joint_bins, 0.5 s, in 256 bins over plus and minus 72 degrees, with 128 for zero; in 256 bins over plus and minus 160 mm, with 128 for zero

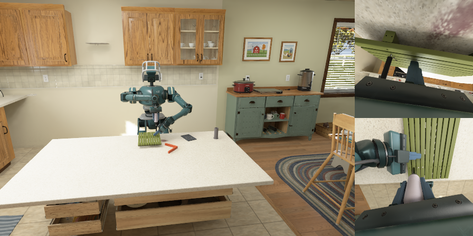R joints 98 11 -91 87 -82 90 -115, 450 16 949, 1 0 -100, 18 -98 0, 33. L joints 69 28 -86 75 -62 54 -69, 505 -2 811, -11 -73 -67, 99 -14 0, 0. Torso joints 334. Base. Camera 2499 -86 1568, -95 14 -29, 15 99 0

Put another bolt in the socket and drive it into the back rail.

128 128 128 128 128 128 128 3 128 128 128 128 128 128 128 0 128 128 128 128
